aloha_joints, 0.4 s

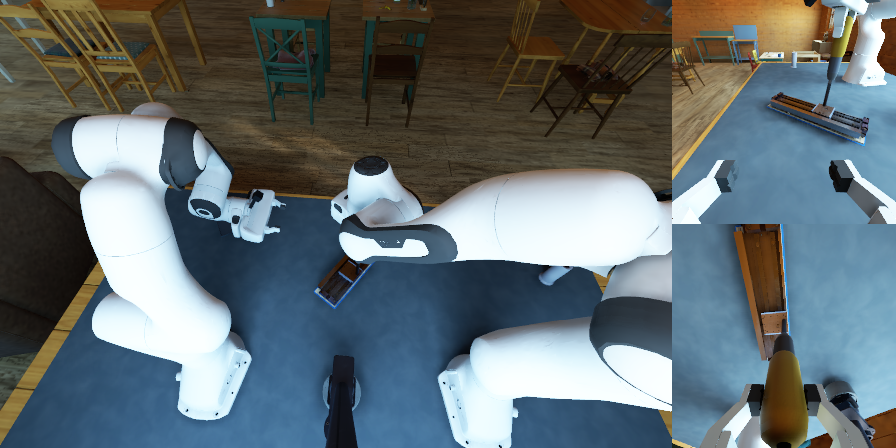R joints 14 -12 37 146 10 44 82, 346 -23 232, 0 0 -100, -63 -78 0, 34. L joints 1 25 -13 138 79 90 17, 478 251 135, 0 -99 -15, -100 0 0, 80. Camera -87 7 904, 58 5 -81, 9 -100 0
[0.016, 0.429, -0.225, 2.407, 1.377, 1.572, 0.294, 1.00, 0.236, -0.208, 0.638, 2.544, 0.169, 0.771, 1.425, 0.42]

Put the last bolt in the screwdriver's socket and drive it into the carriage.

[0.016, 0.430, -0.225, 2.407, 1.377, 1.572, 0.294, 1.00, 0.236, -0.208, 0.639, 2.553, 0.169, 0.758, 1.425, 0.00]
